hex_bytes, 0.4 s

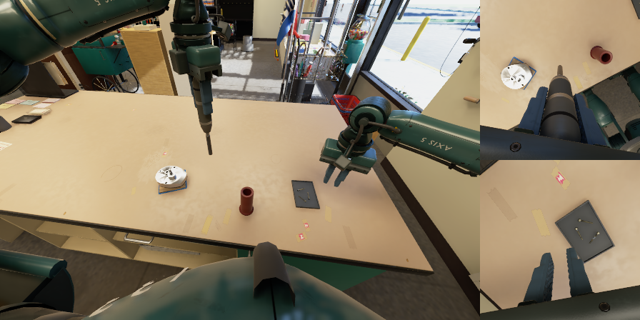R 268 383 317, 0 100 -1, -90 0 44, 18. L -86 181 375, -1 100 -1, 62 0 -79, 32. Base. Camera 507, 0 69 72, 100 0 0

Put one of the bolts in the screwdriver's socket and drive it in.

73496FAF08037FC519D567FC7ED7F4800800819FFE800800800
